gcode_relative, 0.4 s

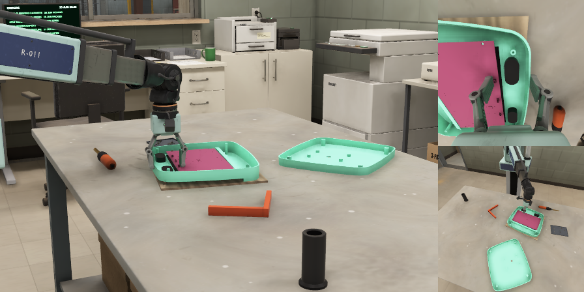R 587 290 41, 0 0 -100, -98 18 0, 69. Base. Camera 56 -1239 473, 40 89 -23, 91 -41 -1

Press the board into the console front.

G91 G1 X0.0 Y0.0 Z0.0 A0.0 B0.0 C0.0 S58.8
